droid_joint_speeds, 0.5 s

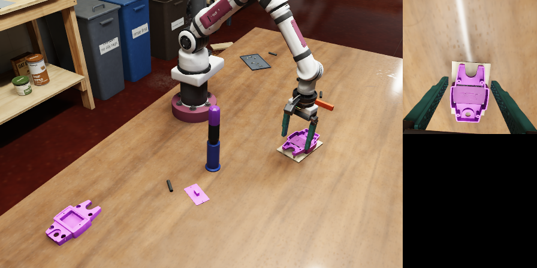R joints 6 40 102 -11 45 -91, 411 -42 819, 0 0 -100, -96 28 0, 78. Camera 630 -968 1528, -42 68 -61, 85 53 0

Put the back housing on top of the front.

[0.30, -0.05, -0.14, -0.04, 0.15, 0.25, 0.19]
